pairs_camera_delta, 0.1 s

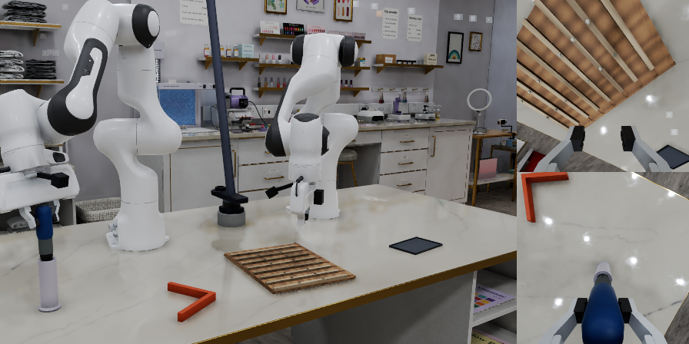R -465 103 1143, 29 96 -1, -53 15 -83, 34. L 125 128 1465, -1 98 18, 29 -17 94, 40. Camera 509, 1 -98 -17

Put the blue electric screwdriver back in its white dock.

R: position x=-1 y=+2 z=+1 rotation rx=+0.1 ry=-0.1 rz=+0.2 grip=-34 | L: position x=+0 y=+0 z=+0 rotation rx=+0.0 ry=-0.1 rz=+0.0
